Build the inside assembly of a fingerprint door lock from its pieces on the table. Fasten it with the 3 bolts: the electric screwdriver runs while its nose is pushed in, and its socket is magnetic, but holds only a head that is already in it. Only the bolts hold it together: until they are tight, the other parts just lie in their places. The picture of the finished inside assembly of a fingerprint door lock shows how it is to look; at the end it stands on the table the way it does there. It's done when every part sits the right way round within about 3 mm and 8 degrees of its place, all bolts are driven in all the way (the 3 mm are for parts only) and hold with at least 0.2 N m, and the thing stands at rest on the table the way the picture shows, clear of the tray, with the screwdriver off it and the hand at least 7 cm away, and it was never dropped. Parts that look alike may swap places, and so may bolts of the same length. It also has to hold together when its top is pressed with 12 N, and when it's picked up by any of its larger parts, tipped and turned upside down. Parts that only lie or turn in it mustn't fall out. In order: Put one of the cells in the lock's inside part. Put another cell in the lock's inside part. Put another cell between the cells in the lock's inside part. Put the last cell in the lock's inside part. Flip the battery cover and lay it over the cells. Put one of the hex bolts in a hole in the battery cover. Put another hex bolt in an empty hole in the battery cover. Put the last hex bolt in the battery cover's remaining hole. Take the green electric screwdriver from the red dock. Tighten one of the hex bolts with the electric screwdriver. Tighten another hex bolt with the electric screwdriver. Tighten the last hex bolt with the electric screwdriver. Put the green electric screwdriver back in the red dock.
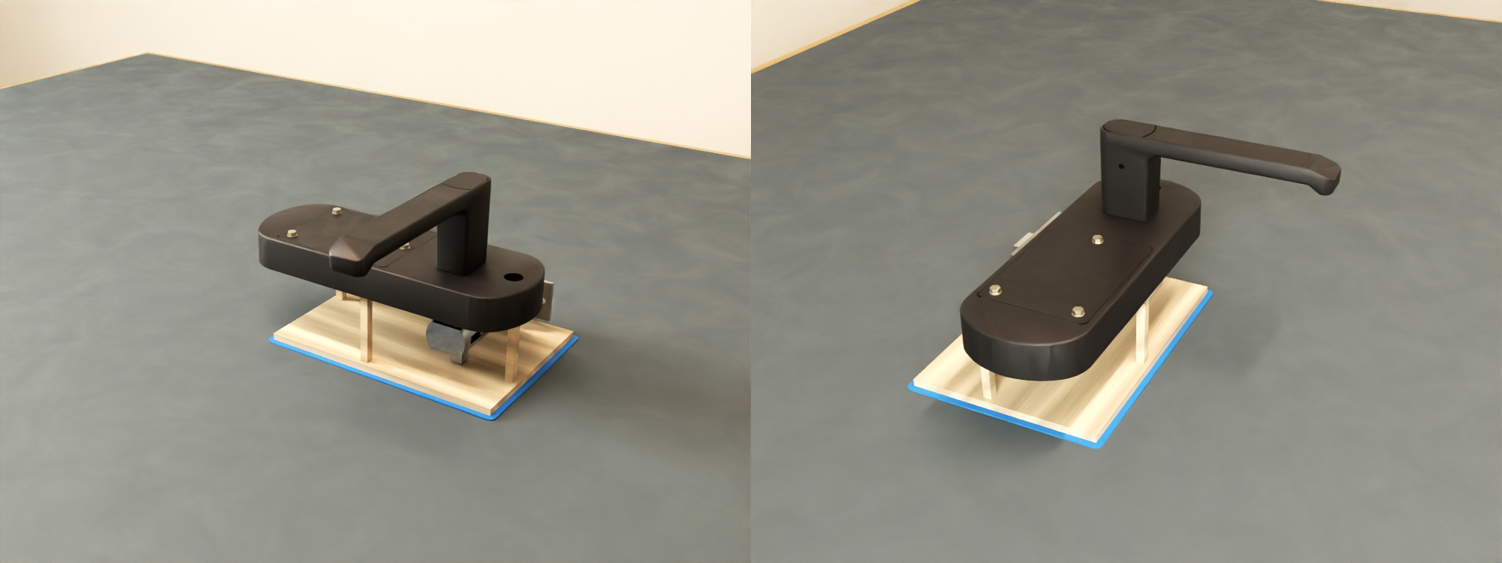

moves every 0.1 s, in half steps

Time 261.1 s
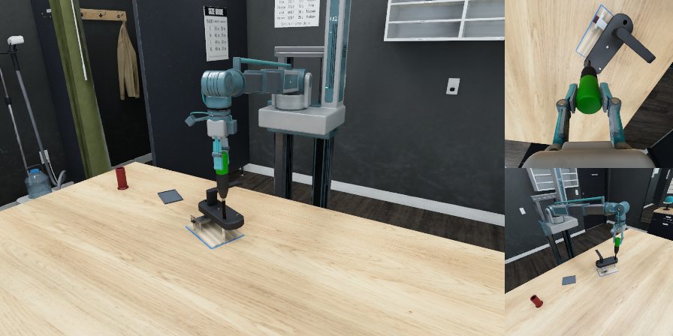C521 R474588490500600500529500596037e483533513

R500508500
hold
hold
R500508498
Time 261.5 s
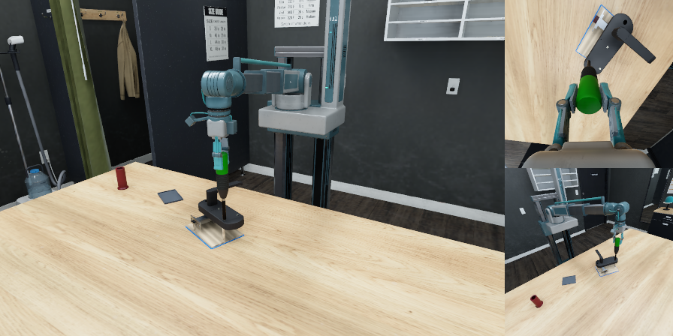C521 R474588490500600500529500596037e483534513

hold
hold
R500508500
hold
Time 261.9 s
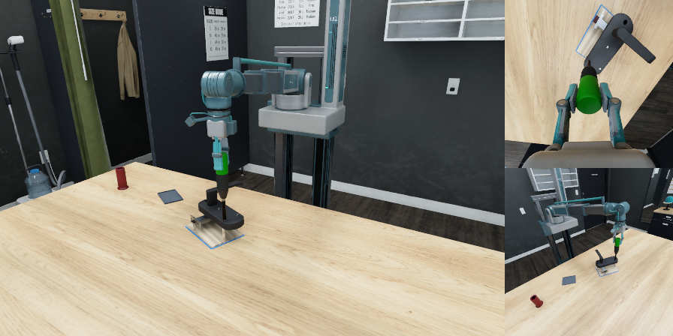C521 R474588490500600500529500596037e483534513

R500508500
hold
hold
R500508500
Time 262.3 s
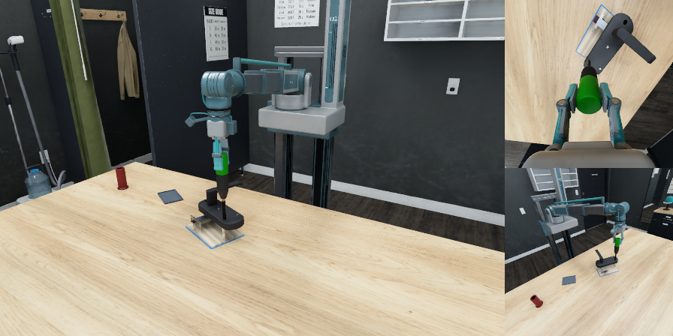C521 R474588490500600500529500596037e483534513

hold
R500510500
hold
hold
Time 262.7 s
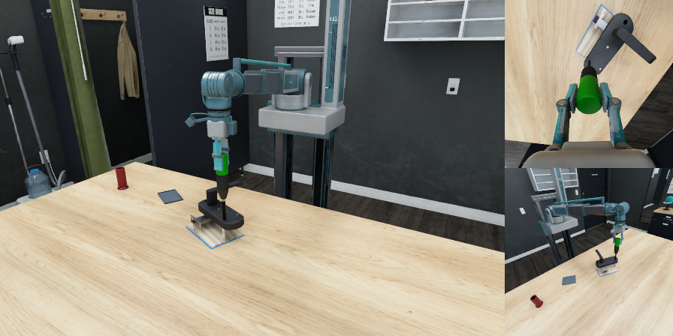C521 R474588490500600500529500596037e483534513

hold
hold
hold
hold
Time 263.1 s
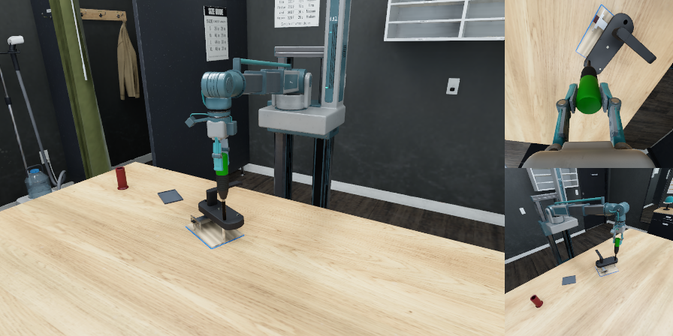C521 R474588490500600500529500596037e483534513

hold
R502508498
hold
hold
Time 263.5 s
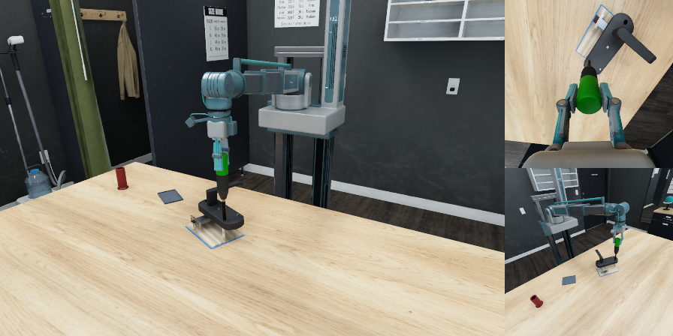C521 R474589490500600500529500596037e484534513

R500508500
hold
hold
hold
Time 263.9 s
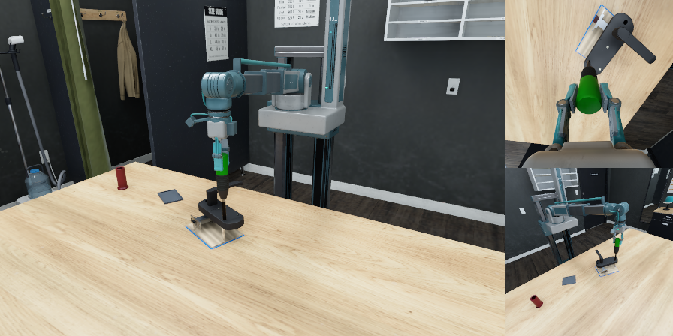C521 R474589490500600500529500596037e484534513

hold
hold
R500504500
R500502500
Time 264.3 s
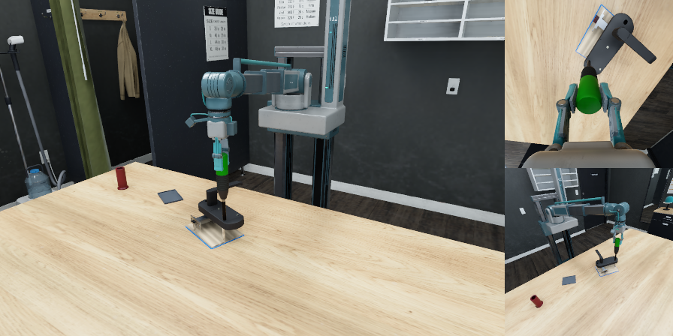C521 R474589490500600500529500596037e483534513

R500496500
R500490500
R500482500
R500474500
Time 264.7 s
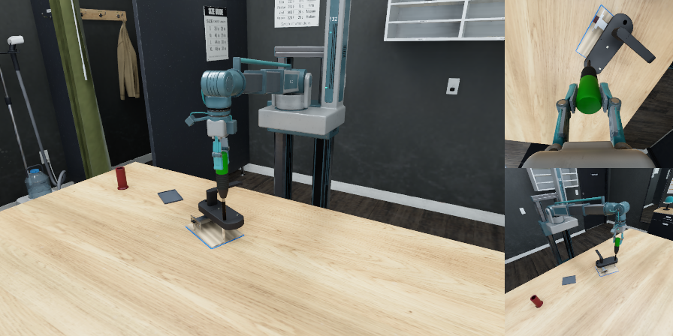C521 R474587490500600500529500596037e483533513

R498464502
R493460507
R477458522
R459454539
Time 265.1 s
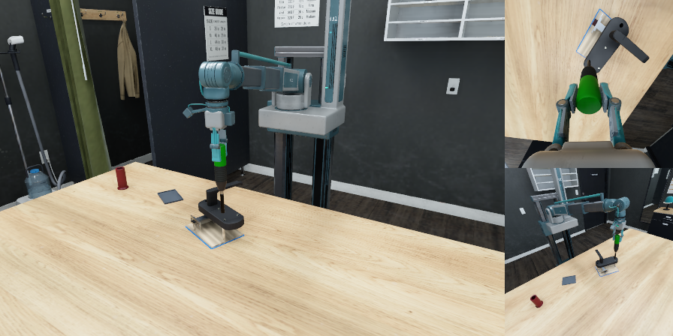C521 R473582491500600500529500596037e482528514

R439452560
R421454575
R410462585
R405468590
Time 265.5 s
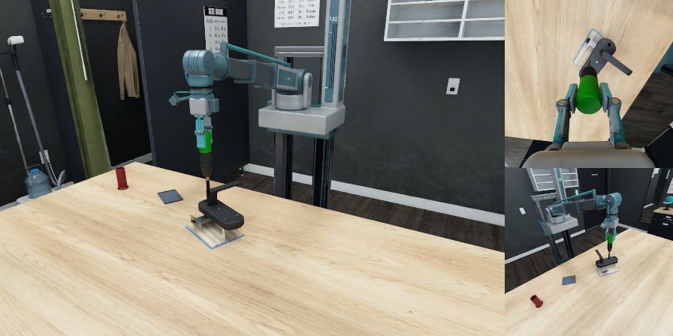C521 R459574504501600500529500596037e472522524

R405472592
R403478592
R403482590
R403486590
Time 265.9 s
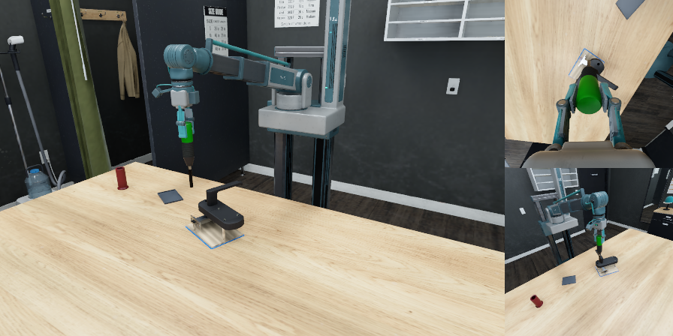C521 R443571519501600500529500596037e458519538

R403488590
R401490592
R399492593
R399496593
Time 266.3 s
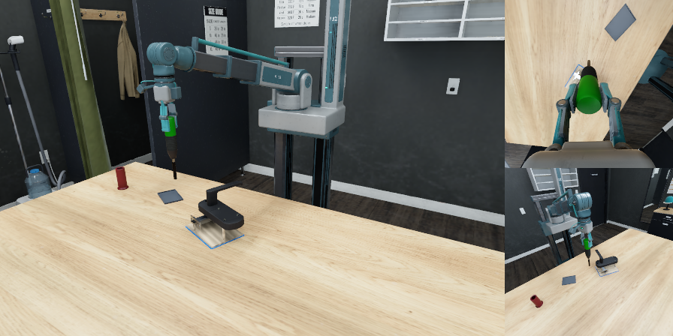C521 R426569534501600500529500596037e444518551

R399496593
R401498592
R401498590
R401500590
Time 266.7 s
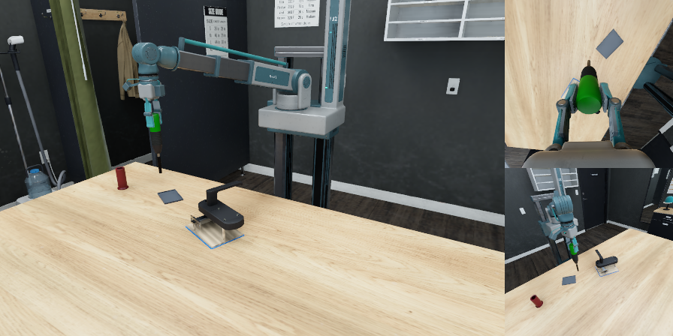C521 R409569549501600500529500596037e429518565

R399502591
R399502593
R399504593
R399504593
